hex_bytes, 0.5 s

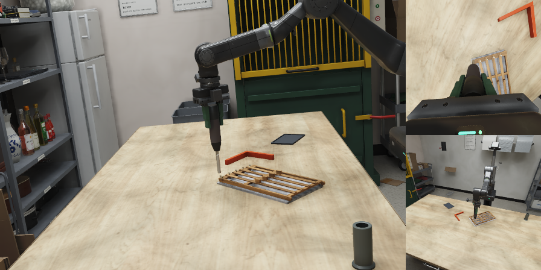R 0 343 1568, 0 100 0, 88 0 48, 36. Base. Camera 1312, -3 24 97, 99 11 0

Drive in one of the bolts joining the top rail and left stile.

7DD7F6837800800800C2A800800800
